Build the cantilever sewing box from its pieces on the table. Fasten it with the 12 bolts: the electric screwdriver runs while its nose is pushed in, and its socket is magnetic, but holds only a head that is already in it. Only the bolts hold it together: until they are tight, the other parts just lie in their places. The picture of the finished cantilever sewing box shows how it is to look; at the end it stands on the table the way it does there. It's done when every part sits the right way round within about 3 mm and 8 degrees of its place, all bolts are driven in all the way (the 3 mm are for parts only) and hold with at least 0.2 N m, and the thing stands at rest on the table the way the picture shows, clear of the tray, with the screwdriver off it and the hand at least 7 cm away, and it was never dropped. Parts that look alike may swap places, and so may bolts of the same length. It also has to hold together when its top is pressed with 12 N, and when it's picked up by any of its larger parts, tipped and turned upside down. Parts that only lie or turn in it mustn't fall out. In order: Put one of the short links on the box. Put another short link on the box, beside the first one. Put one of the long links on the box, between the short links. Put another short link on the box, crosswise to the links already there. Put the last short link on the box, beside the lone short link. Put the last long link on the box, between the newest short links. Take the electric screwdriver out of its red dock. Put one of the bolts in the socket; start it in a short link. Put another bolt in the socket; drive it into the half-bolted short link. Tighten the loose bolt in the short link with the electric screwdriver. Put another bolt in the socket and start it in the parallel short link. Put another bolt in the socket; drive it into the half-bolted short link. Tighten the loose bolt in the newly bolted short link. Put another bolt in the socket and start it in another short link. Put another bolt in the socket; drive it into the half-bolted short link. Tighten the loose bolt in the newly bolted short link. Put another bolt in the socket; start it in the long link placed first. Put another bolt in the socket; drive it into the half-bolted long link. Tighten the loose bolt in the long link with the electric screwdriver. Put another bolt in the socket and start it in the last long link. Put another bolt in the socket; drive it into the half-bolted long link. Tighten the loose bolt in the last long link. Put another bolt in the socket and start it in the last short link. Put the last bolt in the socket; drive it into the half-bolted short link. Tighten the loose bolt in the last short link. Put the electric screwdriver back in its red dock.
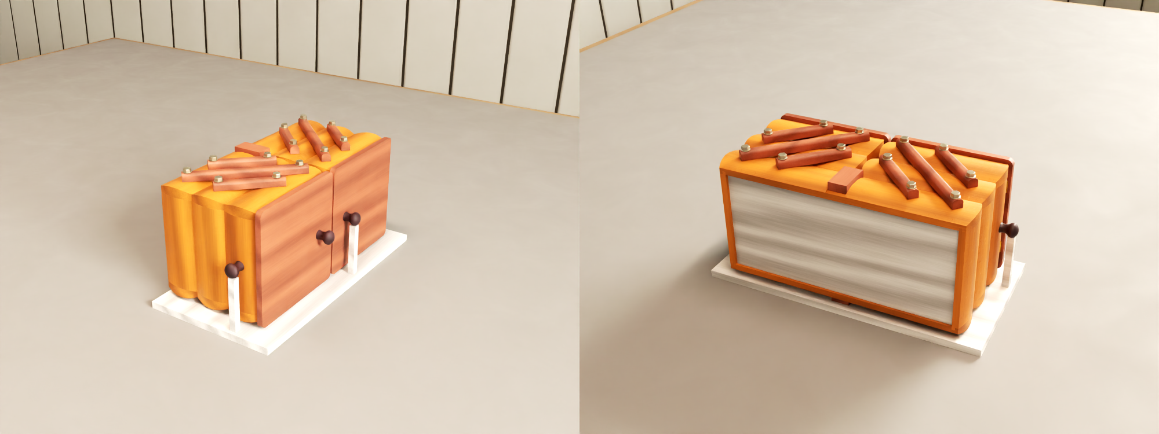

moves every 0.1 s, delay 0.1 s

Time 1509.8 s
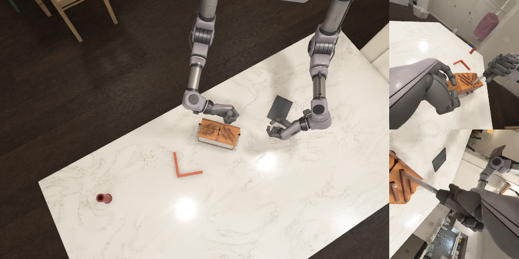C573 R546777333552528419582509556000t565596578i520533576m505529563r490528559l473539571e512750434 L587789341425544549544478587001t516465608i522442610m505456574r489460566l473462559e641751419

hold
hold
hold
hold
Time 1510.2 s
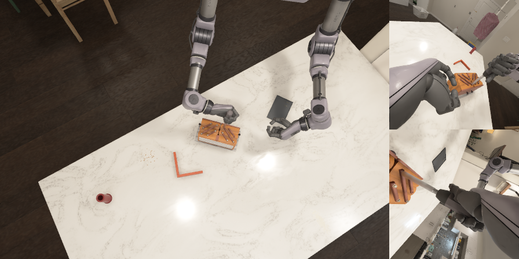C573 R546777333552528419582509556000t565596578i520533576m505529563r490528559l473539571e512750434 L587789341425544549544478587001t516465608i522442610m505456574r489460566l473462559e641751419

hold
hold
hold
hold
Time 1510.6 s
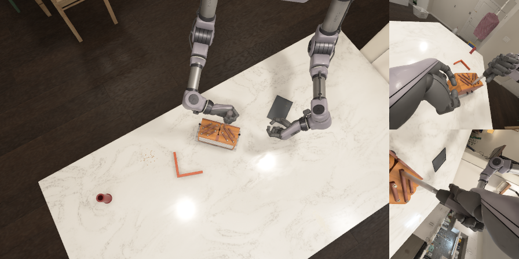C573 R546777333552528419582509556000t565596578i520533576m505529563r490528559l473539571e512750434 L587789341425544549544478587001t516465608i522442610m505456574r489460566l473462559e641751419

hold
hold
hold
hold
